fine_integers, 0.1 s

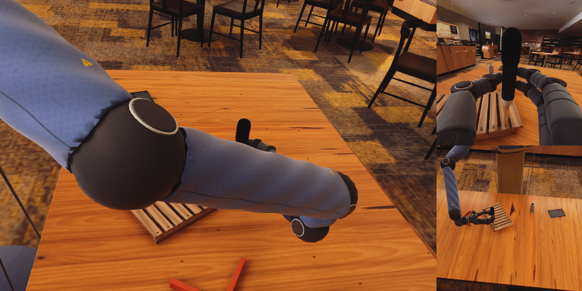R 731 -400 180, 1 100 0, 100 -1 0, 23, tips 0 -23 176, 15 22 178, -15 22 178. Base. Camera 275 -962 708, 46 67 -58, 86 -50 10
73061,-39953,17979,-12140,-12004,-12137,2287,0,-2330,17638,1517,2213,17757,-1517,2201,17776,0,0,0

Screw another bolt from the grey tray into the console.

72487,-40143,17960,-12149,-12019,-12159,835,0,-194,16809,1517,374,17077,-1517,453,17169,1,-2,2
